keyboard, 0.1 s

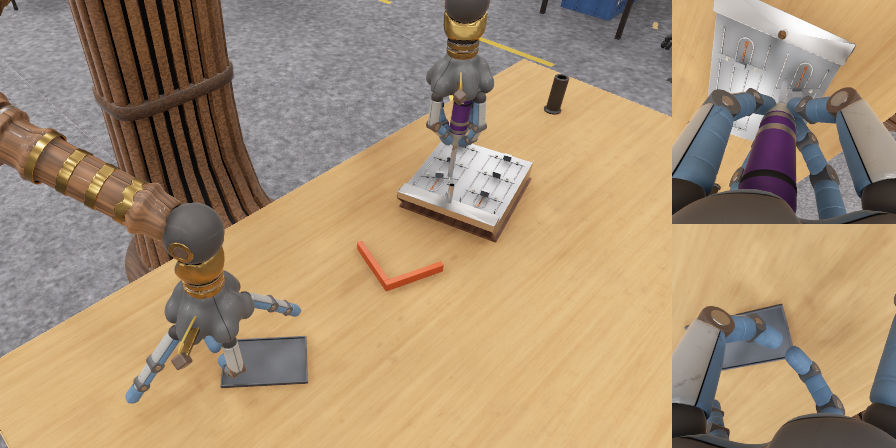R -190 813 560, -1 100 0, -58 0 82, 13, tips 0 -16 163, 146 0 158, 0 16 163, -146 0 157. L 252 683 1021, 5 100 -5, -82 1 -57, 16, tips 0 18 176, 22 -3 178, -4 -17 176, -15 2 177. Base. Camera 1630, 0 68 74, 100 0 0

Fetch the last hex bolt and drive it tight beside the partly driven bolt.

L> r1 w1 x15
